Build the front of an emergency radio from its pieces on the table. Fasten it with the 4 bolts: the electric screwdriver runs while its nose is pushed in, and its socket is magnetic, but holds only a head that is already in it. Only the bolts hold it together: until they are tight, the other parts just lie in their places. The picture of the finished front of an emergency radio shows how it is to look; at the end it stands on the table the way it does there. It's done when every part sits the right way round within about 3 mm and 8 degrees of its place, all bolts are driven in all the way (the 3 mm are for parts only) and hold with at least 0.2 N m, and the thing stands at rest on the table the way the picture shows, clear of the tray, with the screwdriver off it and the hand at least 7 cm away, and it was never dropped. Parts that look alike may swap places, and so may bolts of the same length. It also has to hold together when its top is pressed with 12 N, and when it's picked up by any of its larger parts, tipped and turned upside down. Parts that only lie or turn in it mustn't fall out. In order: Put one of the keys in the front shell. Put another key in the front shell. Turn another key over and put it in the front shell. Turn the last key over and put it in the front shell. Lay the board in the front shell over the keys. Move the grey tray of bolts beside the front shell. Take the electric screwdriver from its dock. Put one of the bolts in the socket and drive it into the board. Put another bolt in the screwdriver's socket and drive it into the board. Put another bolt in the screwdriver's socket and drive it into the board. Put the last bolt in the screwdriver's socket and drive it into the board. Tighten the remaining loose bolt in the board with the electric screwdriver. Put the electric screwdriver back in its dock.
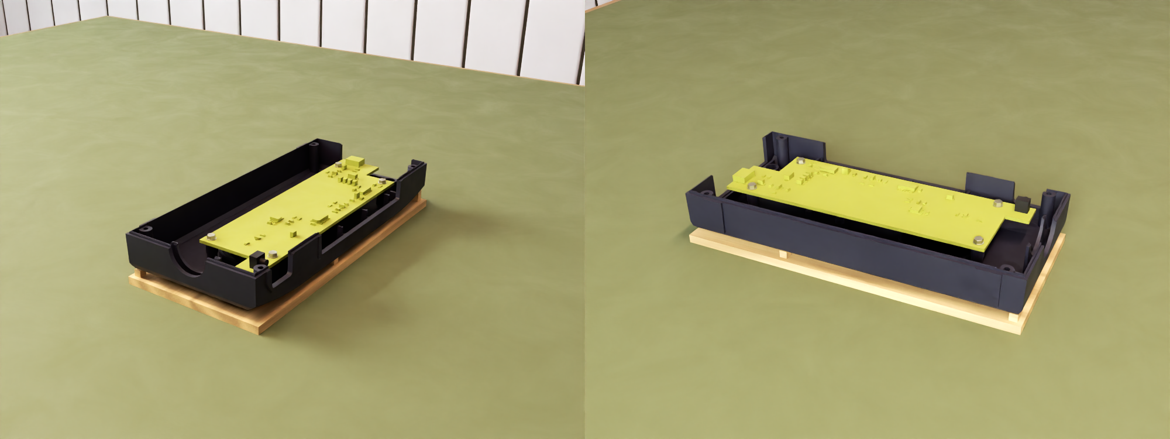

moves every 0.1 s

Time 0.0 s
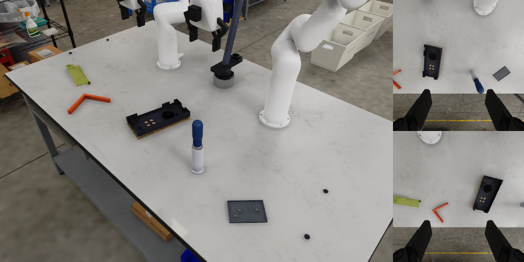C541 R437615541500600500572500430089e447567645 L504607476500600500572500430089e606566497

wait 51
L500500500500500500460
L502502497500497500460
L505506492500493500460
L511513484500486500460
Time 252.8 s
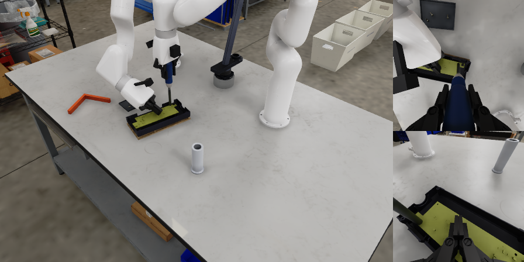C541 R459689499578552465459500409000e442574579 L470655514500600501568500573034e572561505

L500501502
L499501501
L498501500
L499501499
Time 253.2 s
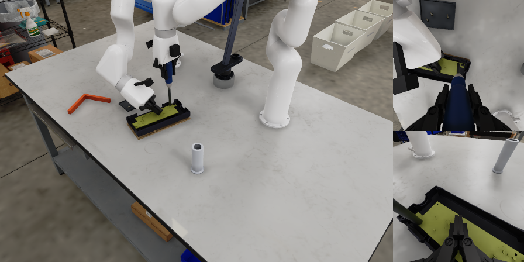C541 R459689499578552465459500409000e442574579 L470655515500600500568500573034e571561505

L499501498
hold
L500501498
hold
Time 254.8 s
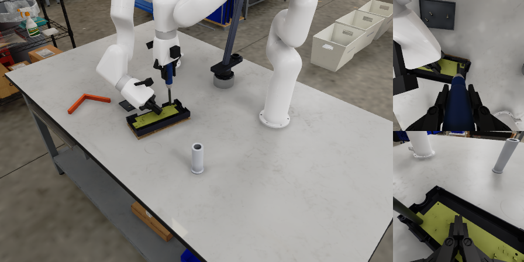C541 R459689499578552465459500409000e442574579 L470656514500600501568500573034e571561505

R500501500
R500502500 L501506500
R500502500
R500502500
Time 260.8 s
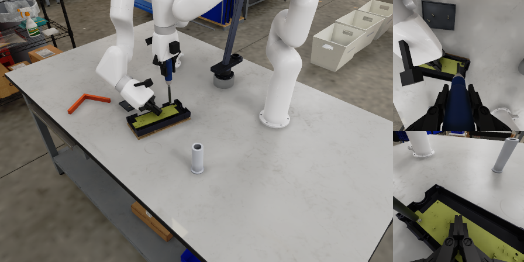C541 R459690499578552465459499409000e442575579 L470652514500600500568500573034e572561505

hold
hold
hold
hold
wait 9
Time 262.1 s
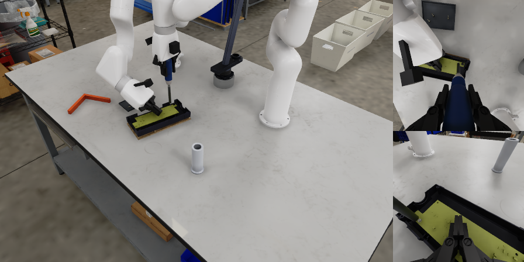C541 R459690499578552465459499409000e442575579 L470652514500600500568500573034e572561505

hold
hold
hold
hold
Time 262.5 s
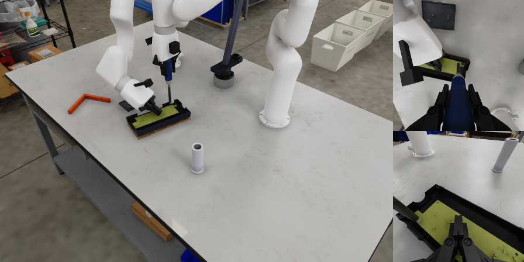C541 R459690499578552465459499409000e442575579 L470652514500600500568500573034e572561505

hold
hold
hold
hold
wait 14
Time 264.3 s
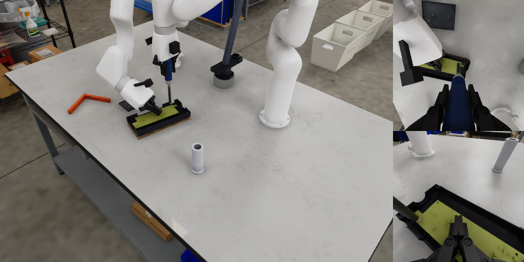C541 R459690499578552465459499409000e442575579 L470652514500600500568500573034e572561505

hold
hold
R501500501501500500514
R501492501
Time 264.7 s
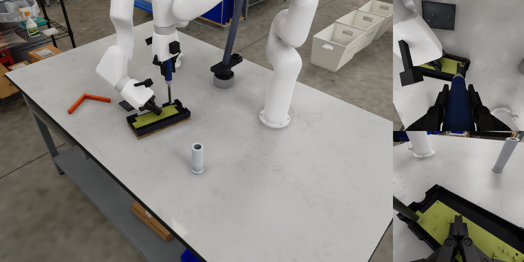C541 R459690499578552465459500409000e442575579 L470652514500600500568500573034e572561505

R497483503501499504509
R488477507501498512500
R479481516503496520500
R471485522504494527500
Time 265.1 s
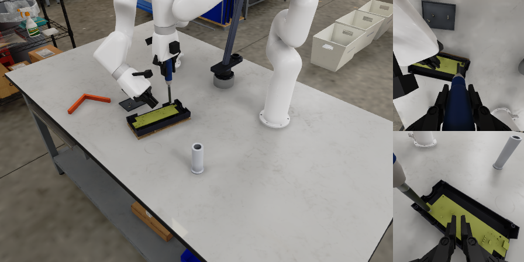C541 R453682503567567469463494407008e447568588 L470652514500600500568499573034e572561505

R467490526505492531500
R463493528506491532500
R462499529508491532500
R463504529509491531500
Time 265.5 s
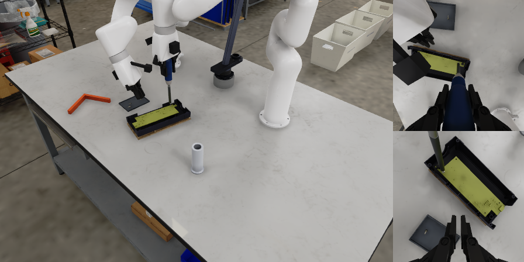C541 R438680515534593482479489403008e454563601 L470652514500600500568499573034e572561505

R464508528509490531500
R466513526510490530500
R471517523511490528500
R478519517509492522500
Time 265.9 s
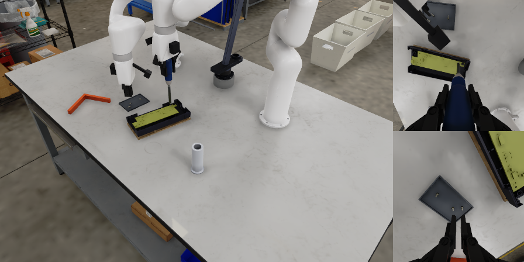C541 R424686525496600497495497400008e456562605 L470652514500600500568500573034e572561505

R485521512506495515500
R492520506503498507500
R498515502
R500507500
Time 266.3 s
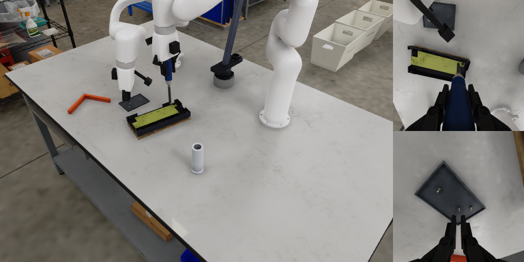C541 R421692527487599501498500400008e454563600 L470652514500600500568500573034e572561505

R500502499
hold
hold
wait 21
R500501500500499500500
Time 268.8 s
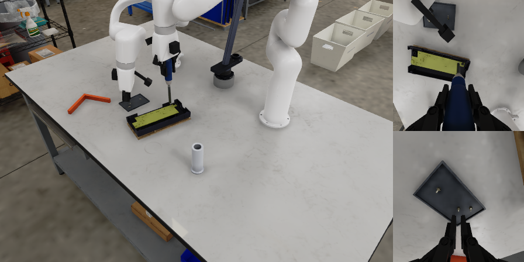C541 R421693527487599500498500400008e454563600 L470652514500600500568500573034e572561505

R499503500
R499505501
R499506501
R499505500
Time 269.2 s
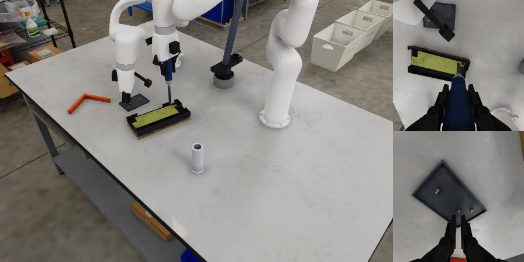C541 R421695527487599500499500400008e453564598 L470652514500600500568500573034e572561505

R499506500
R499505499
R500505500
R500503499
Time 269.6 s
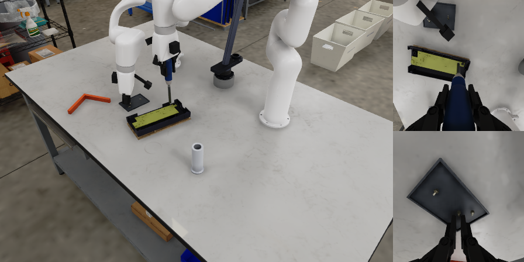C541 R421697527487599500499500400008e452564596 L470652514500600500568500573034e572561505

R501504500
R500503500
R500503501
R500500500
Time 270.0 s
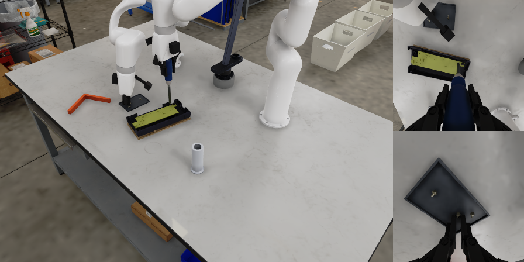C541 R421698527487599500499500400008e452565596 L470652514500600500568500573034e572561505

hold
hold
R500500500
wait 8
R500500500500500500492
hold
hold
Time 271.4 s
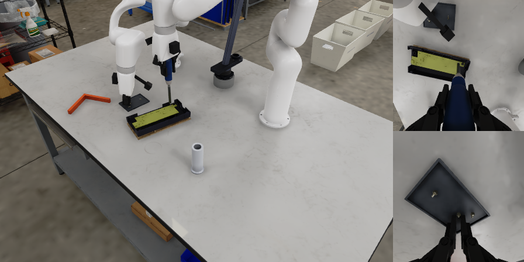C541 R421698527487599500499500400008e452565596 L470652514500600500568500573034e572561505

hold
hold
hold
hold
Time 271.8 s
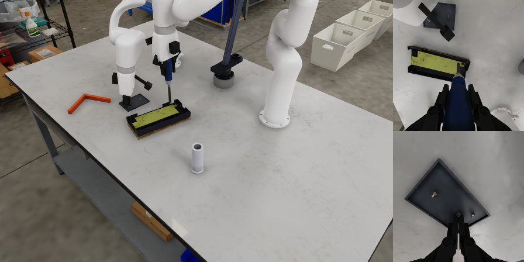C541 R421698527487599500499500400002e452565596 L470652514500600500568500573034e572561505

hold
hold
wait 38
R500495500 L500494500
R500488500 L500486500
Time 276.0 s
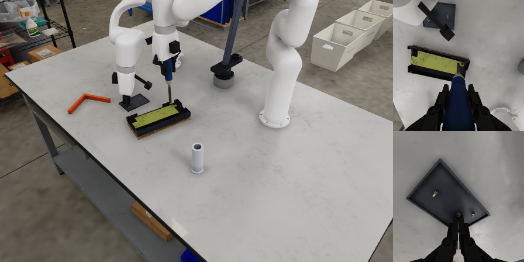C541 R421697527487599500499500400002e452564596 L470651514500600500568499573034e572561505

R501481499497502496500 L499477500500492500500
R503479500493505491500 L500473500500482500500
R504480501489509485500 L497475500500474500500
R506482500487511480500 L492481501500469500500
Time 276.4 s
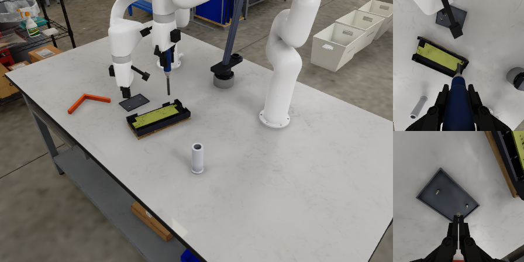C541 R423688527502599490490490401002e455562604 L469641514500600500546500589034e575561505

R506484501486513476500 L488488502500466499500
R507485501485513474500 L484493504500466499500
R508486501486512474500 L481495505500467500500
R509486500487512473500 L479497505500467500500
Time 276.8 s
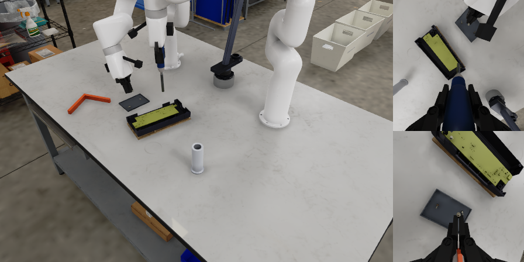C541 R426682527533589468467479408002e456561610 L462638516500600501498499600034e568562504

R511490500489511472500 L479498505500467500500
R512495501490510471500 L478499506500467500500
R513502502491509471500 L477500505500467500500
R512506502491508470500 L477499505500467501500
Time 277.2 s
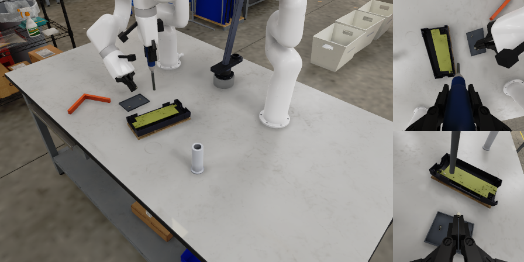C541 R431681528558565451446485417002e451562606 L453638518500600501452500587034e559564503

R512510501492507471500 L479500504500469500500
R512510499493506474500 L480500504500472500500
R514511496496504479500 L485504503500479500500
R515509491497502487500 L492509502500489500500
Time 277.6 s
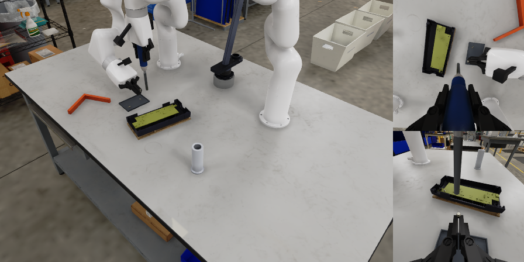C541 R436684526571539442438498422002e439568593 L446639519500600501424500565034e551566502

R517507489499501493500 L497507500500495501500
R514505490
R509503494 L500499500
hold
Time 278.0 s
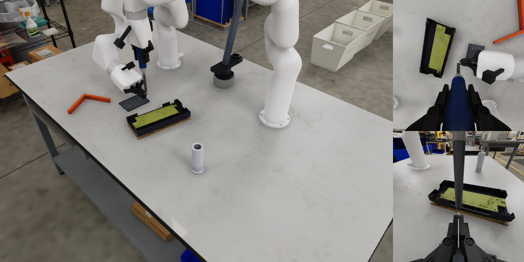C541 R441686523572536441437500422002e437570589 L445641519500600501422499563034e551566502

hold
L500499500
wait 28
L499500501
L497502503
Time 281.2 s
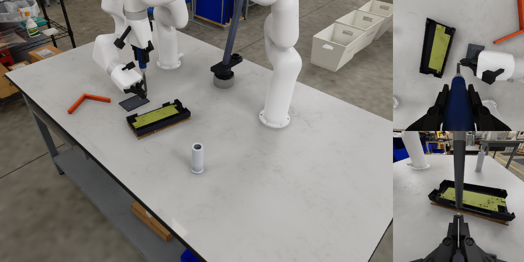C541 R441686523572536441437500422002e437570590 L445641519500600501423499563034e551567502

L496504504
L496504503
R500499500 L498504501
L499504500
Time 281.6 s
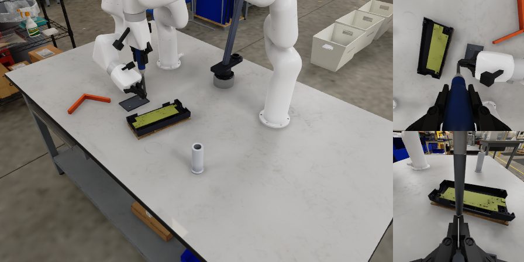C541 R441686523572536441437500422002e437570590 L444643520500600501423499563034e549567502

hold
L500500500
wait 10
L500500500
L500500500500499500500
L500500500500492500500
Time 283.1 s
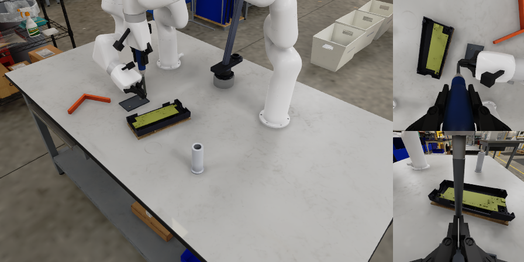C541 R441686523572536441437500422002e437570590 L444644520500600501422499563034e549567502

L500500500500485500500
L500500500500481500500
L500500500500480500500
L500500501500480500500
